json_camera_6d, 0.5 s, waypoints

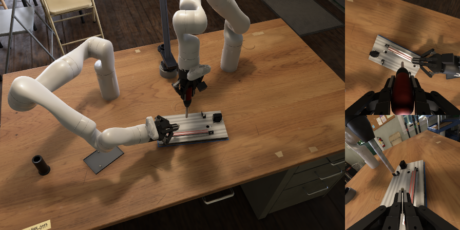R 4 54 1266, 77 -13 63, 33 92 -22, 2. L 59 -85 1153, 2 65 76, -83 43 -35, 32. Camera 1109, 0 -63 -77
{"right": {"position": [0.004, 0.054, 1.266], "rotation": [0.548, -0.378, -0.746, 0.332, 0.917, -0.221], "gripper": 0.002}, "left": {"position": [0.059, -0.085, 1.153], "rotation": [0.551, 0.627, -0.550, -0.834, 0.430, -0.346], "gripper": 0.032}}

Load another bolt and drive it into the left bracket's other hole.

{"right": {"position": [0.032, 0.045, 1.275], "rotation": [0.317, -0.647, -0.693, 0.506, 0.733, -0.454], "gripper": 0.000}, "left": {"position": [0.060, -0.086, 1.153], "rotation": [0.551, 0.627, -0.550, -0.834, 0.430, -0.346], "gripper": 0.000}}
